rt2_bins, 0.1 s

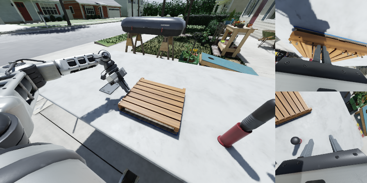R 490 -245 301, 56 26 -79, 82 -31 48, 52. L 457 289 68, 2 -62 -79, 100 3 0, 6. Base. Head 28 40. Camera 115 40 407, 68 36 -64, 47 -88 0

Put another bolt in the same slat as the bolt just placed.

0 128 128 128 128 128 128 134 128 128 128 128 128 128 255 128 128 128 128 128
